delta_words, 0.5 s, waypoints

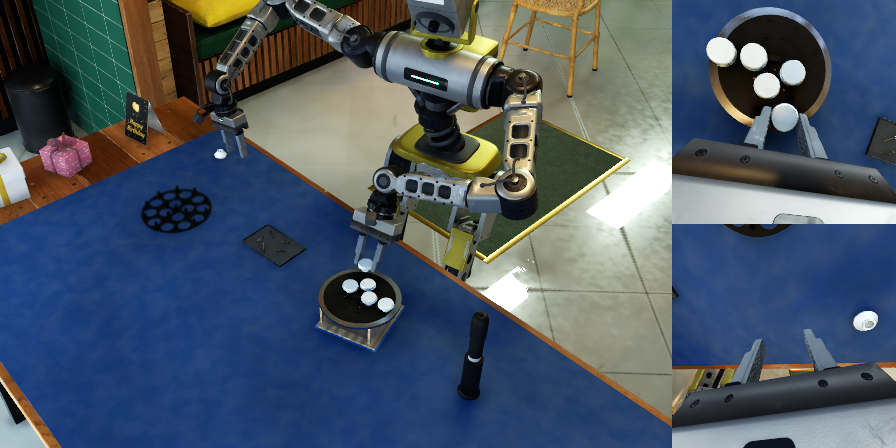R -297 1185 1778, 15 98 -10, -69 18 70, 54. L 61 1176 1284, -24 90 -35, -82 0 57, 36. Base. Camera 1280, -1 64 77, 100 1 0

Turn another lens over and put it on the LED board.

R left 55 down 32 away 95 tipaway 6 cw 2 tipleft 7 L right 1 down 11 away 1 tipaway 0 close 3 B500500500
